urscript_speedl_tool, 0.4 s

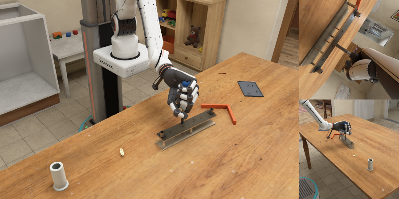R 112 558 764, -22 19 -96, 97 14 -20, 0, tips 49 91 145, 29 59 91, 8 55 92, -14 51 85, -32 49 81. Base. Camera 717, 1 55 84, 100 -1 0

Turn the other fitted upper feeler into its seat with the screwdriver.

speedl(in_tool([-0.004, 0.009, 0.008, 0.00, 0.00, 0.00]), a=5)
rq_move(255)
set_thumb([0.000, 0.000, 0.000])
set_index([0.000, 0.000, 0.000])
set_middle([0.000, 0.000, 0.000])
set_ring([0.000, 0.000, 0.000])
set_little([0.000, 0.000, 0.000])
set_base([0.000, 0.000, 0.000])
